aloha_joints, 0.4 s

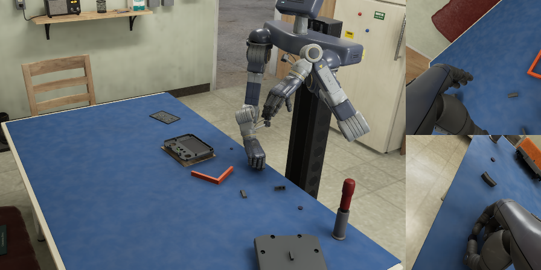R joints -37 17 -10 91 24 -75 -34, 331 156 761, 0 3 -100, 15 99 3, 2, tips 18 34 106, 18 59 107, 6 43 67, -10 41 60, -22 40 54. L joints 68 79 -35 118 78 -115 34, 386 306 1104, 0 0 -100, -100 -1 0, 96, tips 15 12 123, 21 -106 124, 4 -106 125, -13 -107 122, -28 -104 102. Torso joints 530. Base. Camera 1356 1382 1728, -46 -76 -45, -86 51 2
[1.187, 1.382, -0.614, 2.067, 1.360, -2.012, 0.585, 1.00, 0.015, 0.012, 0.123, 0.021, -0.106, 0.124, 0.004, -0.106, 0.125, -0.013, -0.107, 0.122, -0.028, -0.104, 0.102, -0.646, 0.293, -0.168, 1.582, 0.426, -1.307, -0.595, 0.03, 0.018, 0.034, 0.106, 0.018, 0.059, 0.107, 0.006, 0.043, 0.067, -0.010, 0.041, 0.060, -0.022, 0.040, 0.054, 0.530, 0.000, 0.000, 0.000]

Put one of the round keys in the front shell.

[1.187, 1.383, -0.615, 2.067, 1.360, -2.012, 0.586, 1.00, 0.015, 0.012, 0.123, 0.021, -0.106, 0.124, 0.004, -0.106, 0.125, -0.013, -0.107, 0.122, -0.028, -0.104, 0.102, -0.606, 0.324, -0.156, 1.635, 0.451, -1.404, -0.635, 0.00, 0.018, 0.035, 0.105, 0.018, 0.056, 0.106, 0.006, 0.043, 0.067, -0.010, 0.041, 0.060, -0.021, 0.040, 0.055, 0.530, 0.000, 0.000, 0.000]
